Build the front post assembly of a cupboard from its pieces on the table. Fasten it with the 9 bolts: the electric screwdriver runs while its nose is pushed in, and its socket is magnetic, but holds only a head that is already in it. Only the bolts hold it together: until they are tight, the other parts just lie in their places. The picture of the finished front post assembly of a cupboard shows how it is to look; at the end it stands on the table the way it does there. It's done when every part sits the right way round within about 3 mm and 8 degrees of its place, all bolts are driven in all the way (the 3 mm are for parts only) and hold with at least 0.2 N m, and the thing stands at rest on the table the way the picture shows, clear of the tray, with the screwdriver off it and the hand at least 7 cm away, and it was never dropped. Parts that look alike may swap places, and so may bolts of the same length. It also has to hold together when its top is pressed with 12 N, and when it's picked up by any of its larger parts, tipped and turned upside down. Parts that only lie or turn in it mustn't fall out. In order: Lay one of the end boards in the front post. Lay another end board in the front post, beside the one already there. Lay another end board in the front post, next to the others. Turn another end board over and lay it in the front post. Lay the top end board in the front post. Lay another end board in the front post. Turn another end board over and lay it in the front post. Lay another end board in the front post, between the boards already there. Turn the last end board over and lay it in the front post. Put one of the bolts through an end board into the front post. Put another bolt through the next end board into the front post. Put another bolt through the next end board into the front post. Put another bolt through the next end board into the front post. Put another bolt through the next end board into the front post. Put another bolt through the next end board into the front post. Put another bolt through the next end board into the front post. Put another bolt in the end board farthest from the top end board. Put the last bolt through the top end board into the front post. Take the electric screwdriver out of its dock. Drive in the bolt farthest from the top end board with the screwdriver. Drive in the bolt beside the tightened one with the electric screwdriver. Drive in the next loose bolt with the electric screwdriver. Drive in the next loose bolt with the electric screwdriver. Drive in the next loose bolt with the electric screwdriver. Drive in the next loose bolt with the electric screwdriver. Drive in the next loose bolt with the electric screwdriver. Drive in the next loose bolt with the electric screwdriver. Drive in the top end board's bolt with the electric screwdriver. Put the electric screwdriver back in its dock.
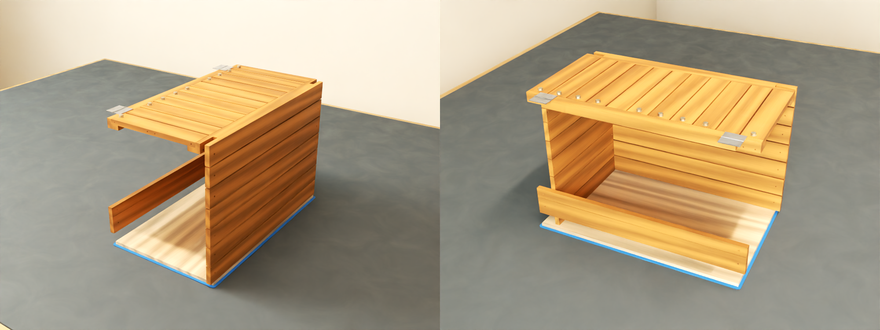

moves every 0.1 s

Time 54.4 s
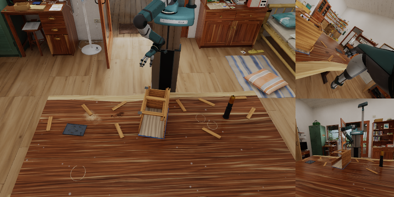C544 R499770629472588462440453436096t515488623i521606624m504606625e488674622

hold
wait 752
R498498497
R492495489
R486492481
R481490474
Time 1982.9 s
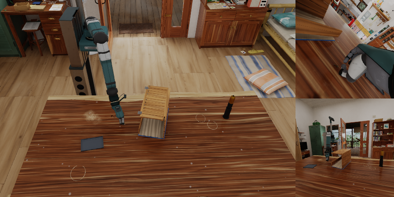C544 R456813514507599489532487406000t518536606i518558608m506544574e423689587

hold
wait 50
R502502501
R507506503500499500500
R510510504500498500500
R508510504
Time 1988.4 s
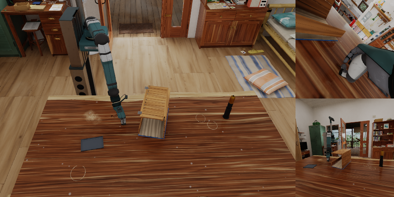C544 R459816515507599489533487407000t518536606i518558608m506544574e425691588

R505509502
R502509501
R501509500
R500508500
R500506501
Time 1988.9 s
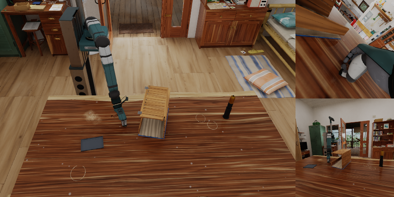C544 R459821515507599489534487407000t518536606i518558608m506544574e425696587

R500503501
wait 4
Rt500500501
hold
hold
Rt501499501
hold
hold
hold
Rt500499502
hold
hold
Rt500500501i500497500
Rt500504500i501494499
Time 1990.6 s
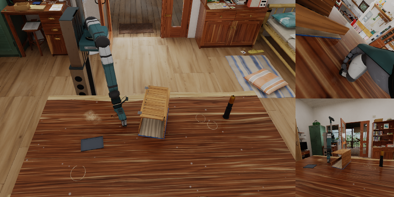C544 R459821515508599489534487407000t517537607i518557609m506544574e425696587

R500501499
Rt500504500i501495499
Rt500503500
R500500500t500499499i500499499
Rt500500498i500498498m500500498
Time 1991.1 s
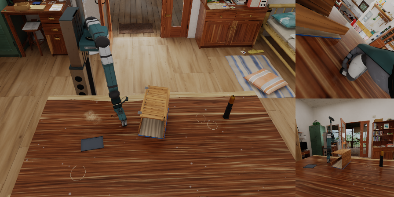C544 R459821515508599489534487407000t517540606i519553608m506544574e425696587

Rt500502498i500497498m500500497
Rt500502499m500500497
Rm500500497
Rm500500497
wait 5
Ri500498499
R500499500t500501500
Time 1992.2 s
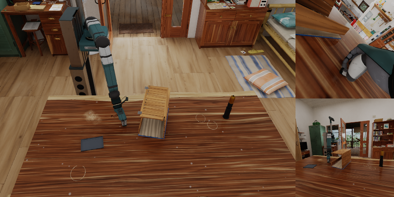C544 R459821515508599489534487407000t517540606i519552608m506544569e425696587

R500498500
R500496500i500499500m500500501
R499495500
R500494500m500500502
R500494500
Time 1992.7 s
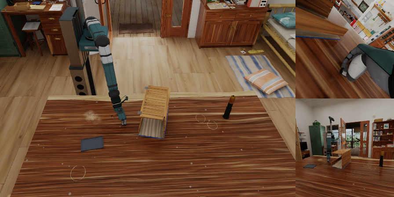C544 R459819515508599489533487407000t517539606i519552608m506543570e425694588

R500495500
Rm500500501
hold
Rm500500501
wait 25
R501499500
R501493500
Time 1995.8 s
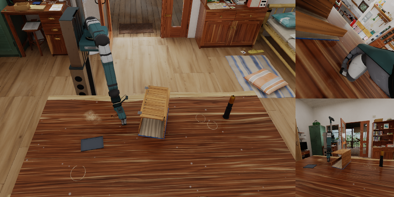C544 R459817515508599489533487407000t517539606i519553608m506543571e425693588

R502485499499499500500
R503475498498498501500
R504467496497496503500
R506460495496494504500
R507455494495493505500
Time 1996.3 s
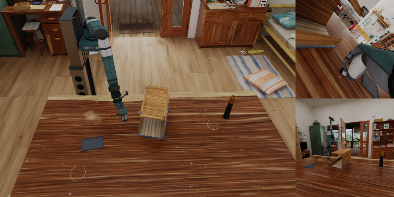C544 R461803513505599485539484409000t517539606i519553608m506543571e425681590

R508453494495492506500
R508452494495492506500
R510452494494492506500
R512453493493491506500
R514458492493490507500
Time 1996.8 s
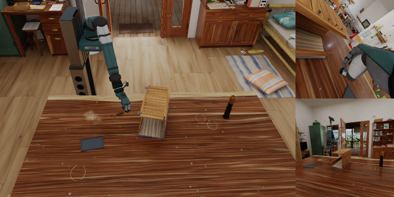C544 R465777509497597474555480419000t517540606i519553608m506543571e425664596

R515463491492489508500
R516472490491489508500
R516481491490489508500
R516488490489489508500
R516492490489489509500
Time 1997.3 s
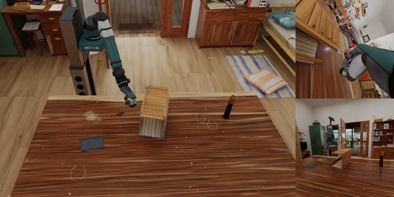C544 R473763503490590457573477436000t517540606i519553608m506543571e427660599

R517496490489489509500
R517499491489489509500
R516501491489490509500
R516501491489490509500
R516501492489490509500
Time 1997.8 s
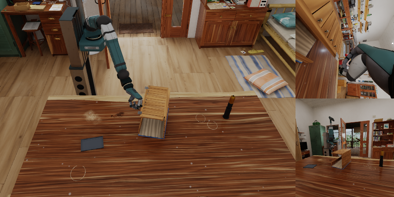C544 R482762497485577438588481456000t517540606i519553608m506543571e431666598

R517501492488490509500
R517501493488491509500
R516501493489492508500
R513500493490493507500
R511501495492494507500
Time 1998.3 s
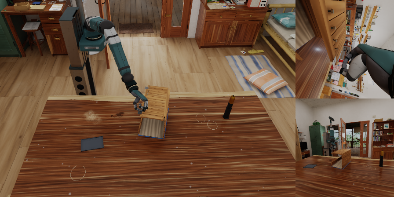C544 R490762492485560422596490474000t517540606i519553608m506543571e434674597

R509502496493495505500
R506504498495497503500
R504507499497498502500
R502509500
R501509501499499501500
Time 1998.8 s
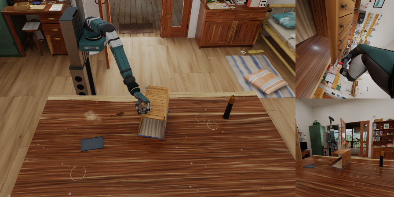C544 R493765490486553417598494480000t517540606i519552608m506543571e436679596

R500509501
R500506500
R500502500
hold
hold
hold
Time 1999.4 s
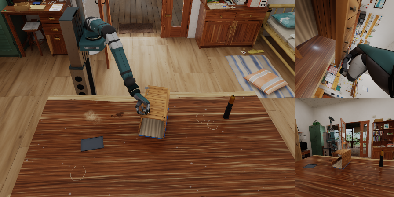C544 R493767490486553416598495480000t517540606i519552608m506543571e436681595

hold
hold
hold
hold
hold
hold
hold
hold
hold
hold
hold
hold
hold
hold
hold
hold
hold
hold
hold
hold
hold
hold
hold
hold
hold
hold
hold
hold
R500501499
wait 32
R501500500
hold
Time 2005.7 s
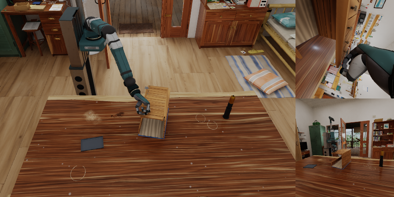C544 R493767490486553416598495480000t517540606i519552608m506543571e436681595

hold
hold
hold
hold
hold
hold
hold
hold
hold
hold
hold
hold
hold
hold
hold
hold
hold
hold
hold
hold
hold
hold
hold
hold
hold
hold
hold
R499501500
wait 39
Rt500501500i500499500
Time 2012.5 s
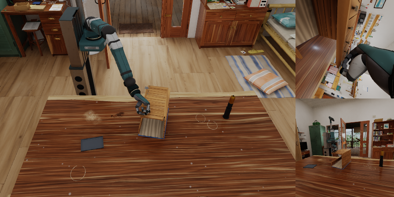C544 R493768490486553416598495480000t517540606i519553608m506543571e436681595

Rt500498500i500502500
Rt500496500i500504500
Rt500493500i499508500
Rt500487501i498515500m500500501
Rm500500502
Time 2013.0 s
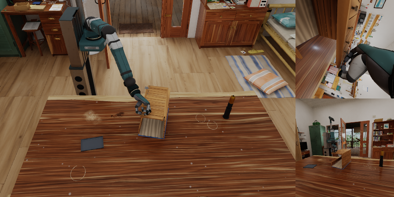C544 R493768490486553416598495480009t517530607i518565608m506543572e436681595

Rt500492501m500500502
Rt500494500
Rt500497499m500500501
Rt500499499
Rt500501500
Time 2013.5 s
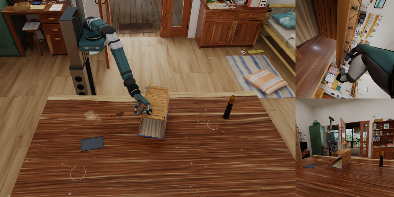C544 R493768490486553416598495480018t517523606i517569608m506543574e436681595

hold
hold
hold
hold
hold
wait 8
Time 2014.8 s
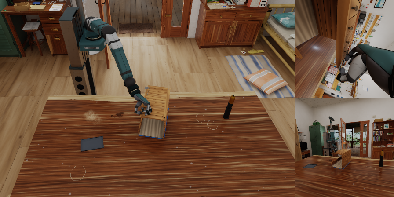C544 R493768490486553416598495480017t517524607i517569608m506543574e436681595

hold
hold
hold
hold
hold
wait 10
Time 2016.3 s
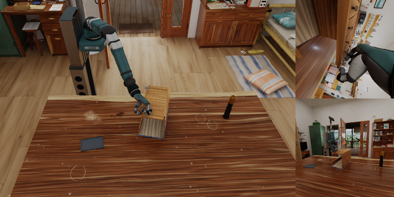C544 R493768490486553416598495480017t517524607i517569608m506543574e436681595

hold
hold
hold
hold
hold
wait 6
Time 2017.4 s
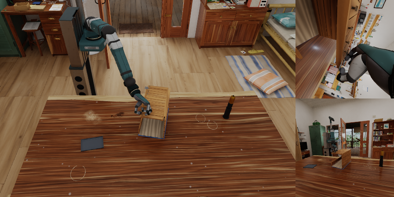C544 R493768490486553416598495480017t517524607i517569608m506543574e436681595

hold
hold
hold
hold
hold
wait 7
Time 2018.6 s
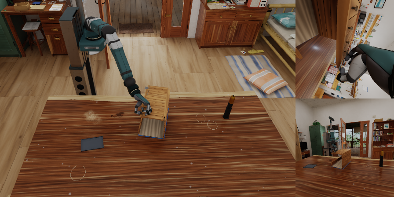C544 R493768490486553416598495480017t517524607i517569608m506543574e436681595

hold
hold
hold
hold
hold
hold
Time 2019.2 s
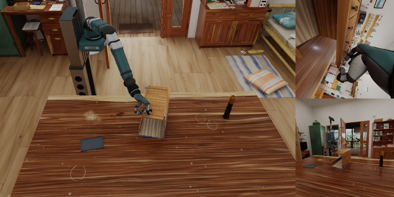C544 R493768490486553416598495480017t517524607i517569608m506543574e436681595

hold
hold
hold
hold
hold
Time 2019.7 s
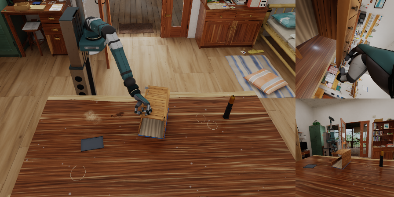C544 R493768490486553416598495480017t517524607i517569608m506543574e436681595

hold
hold
hold
hold
hold
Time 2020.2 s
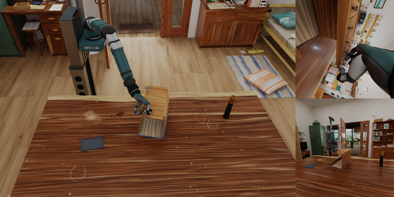C544 R493768490486553416598495480017t517524607i517569608m506543574e436681595

hold
hold
hold
hold
hold
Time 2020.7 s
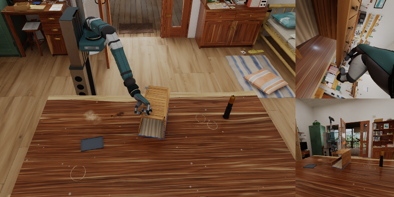C544 R493768490486553416598495480017t517524607i517569608m506543574e436681595

hold
hold
hold
hold
hold
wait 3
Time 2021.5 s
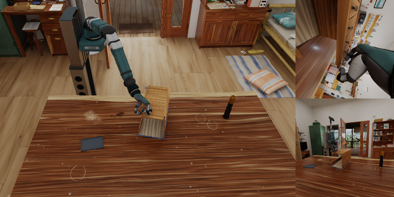C544 R493768490486553416598495480017t517524607i517569608m506543574e436681595

hold
hold
hold
hold
hold
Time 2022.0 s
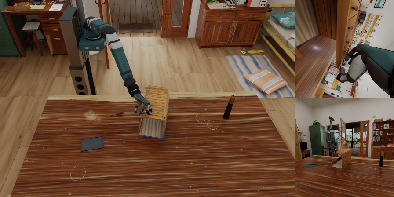C544 R493768490486553416598495480017t517524607i517569608m506543574e436681595

hold
R500498500
R501491500
R501485501501500499500
R502484502501501497500
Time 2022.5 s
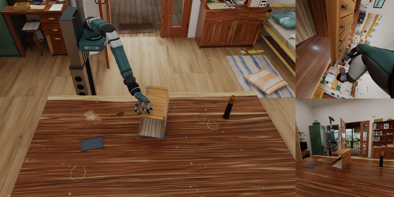C544 R493763490486553417598494480017t517524607i517569608m506543574e436679596

R502487504502502494500
R503491505504503492500
R504493507505504489500
R505494509506505487500
R506495510507505485500
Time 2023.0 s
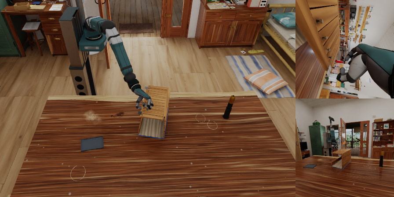C544 R496759494492562422593477472017t517524607i517569608m506543574e436674598

R506496510507505485500
R507495510507505484500
R507495511507505484500
R506496511507505484500
R506497511508505485500
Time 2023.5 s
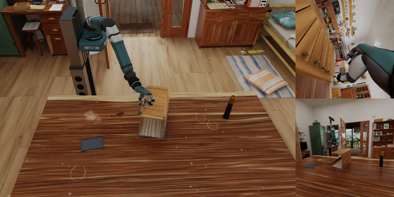C544 R499758500505572431579455459017t517524607i517569608m506543574e437670599

R506496511508504485500
R506496511507504484500
R506497511508504484500
R505496511508504484500
R504496511508504484500
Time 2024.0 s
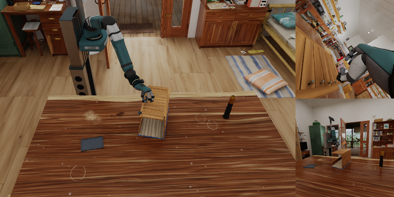C544 R503756506522577440560441446017t517524607i517569608m506543574e437668601

R504496511508504485500
R505497511508503485500
R505497511508503484500
R504497511508503484500
R504497511508503484500
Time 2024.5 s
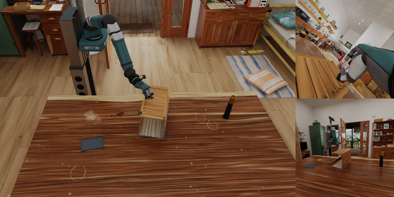C544 R506754512542576450537435434017t517524607i517569608m506543574e438666602

R505497511508503484500
R505497511508502485500
R504497511508502485500
R504497510509502484500
R505498511509502484500
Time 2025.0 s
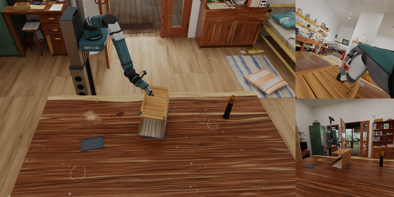C544 R509752518561567458515438423017t517524607i517569608m506543574e439665604

R505499511508502484500
R504499512508501484500
R504499512509501485500
R504498512509501485500
R504498512509501484500
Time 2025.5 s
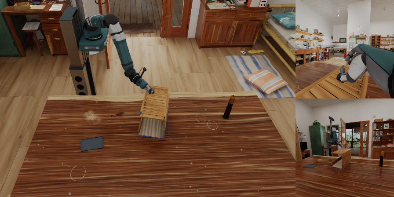C544 R512750525578552466497450414017t517524607i517569608m506543574e441666604

R505499512509500484500
R505499511509500485500
R505499511510500485500
R504499510510500485500
R503499510509500485500
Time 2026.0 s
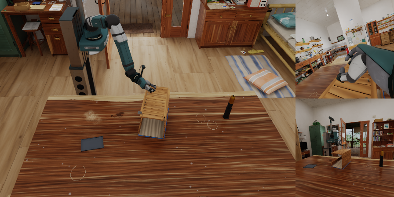C544 R515749531591533473484468407017t517524607i517569608m506543574e443667605

R503498511509500485500
R503498511510499484500
R504498511510499484500
R504499511509499485500
R503499510508499487500
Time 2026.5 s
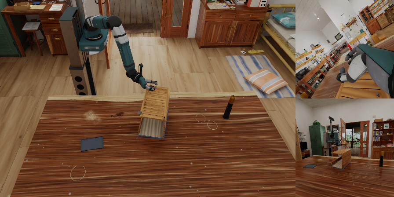C544 R517747537597510479480490403017t517524607i517569608m506543574e445669606

R502500509508499489500
R502499507506499491500
R502500505504499494500
hold
R500500501
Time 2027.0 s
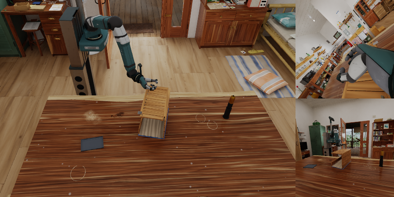C544 R518747540598500481481500402017t517524607i517569608m506543574e447671607

hold
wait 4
B501500500
R501500501 B506500502
R502500502 B513500504
R505500504500499500500 B521500507
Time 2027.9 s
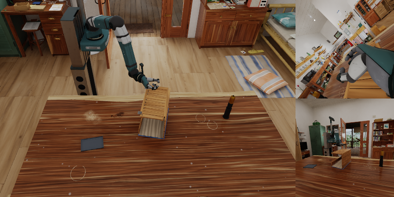C544 R523747541598500482482500402017t517524607i517569608m506543574e450671607

R506500505 B528500509
R505500505500499500500 B535500511
R504501504500499500500 B541501513
R505501505500499500500 B547501516
R505500505 B553501516
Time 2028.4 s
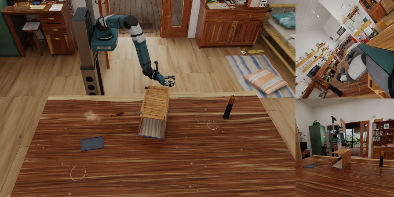C544 R553747551599500489489500401017t517524607i517569608m506543574e473671612

R503500503 B558501517
R503501503500499500500 B562501519
R503500503 B566501520
R503500503 B569501521
R503500503 B571502522
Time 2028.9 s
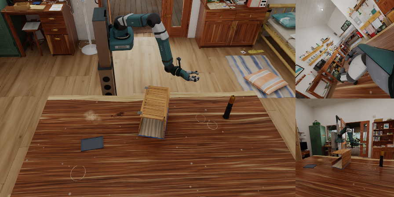C544 R597747566600500497497500400017t517524607i517569608m506543574e511671620

R502500503 B572502523
B573502522
R500500501500500500500 B573501521
R500500500 B573501521
B571502522
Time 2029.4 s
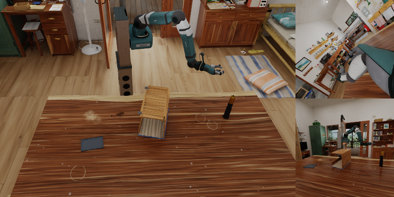C544 R644747587600500506506500400017t517524607i517569608m506543574e554671632

R500500501 B568502523
R499499500 B564501519
R497499497 B561501517
R497500496500501500500 B556501518
R499500498 B551501516
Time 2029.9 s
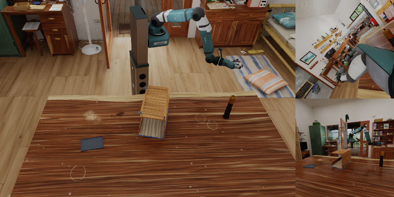C544 R682747606599500512512500401017t517524607i517569608m506543574e590671646

R498499497 B546501513
R497499495500501500500 B540501512
R497500495 B533501510
R496499495500501500500 B526500507
R496499493 B519500504
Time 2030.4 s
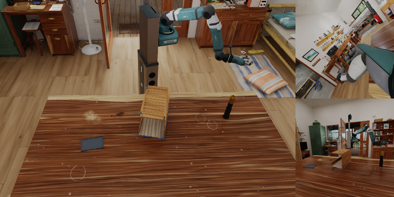C544 R701747615599500515515500401017t517524607i517569608m506543574e610671654

R496499493500501500500 B511500504
R497500495 B504500501
R496499493500501500500 B501500492
R492499483500503500500 B500500478
R488500472500505500500 B500500462
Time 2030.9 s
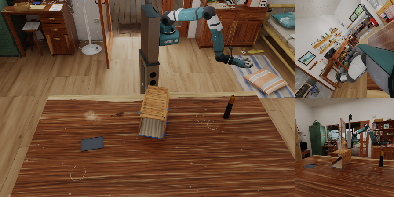C544 R697747603600500507507500400017t517524607i517569608m506543574e611671651

R483500465500506500500 B500500448
R479500465500507500500 B500500437
R480500470500506500500 B499500431
R483500478500505500500 B500500428
R488500487 B500500429
